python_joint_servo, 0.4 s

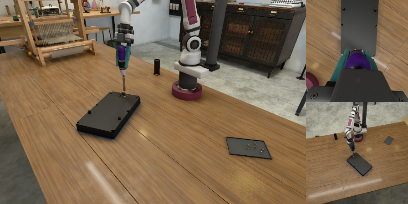R joints 33 8 118 7 55 -89, 333 -135 215, 28 15 -95, 47 -89 0, 34. Camera 803 615 538, -57 -64 -52, -75 66 1
arm.servo_j([0.573, 0.134, 2.055, 0.127, 0.969, -1.559])
arm.gripper.move(0.034)

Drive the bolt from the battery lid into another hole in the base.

arm.servo_j([0.571, 0.135, 2.056, 0.124, 0.966, -1.554])
arm.gripper.move(0.024)
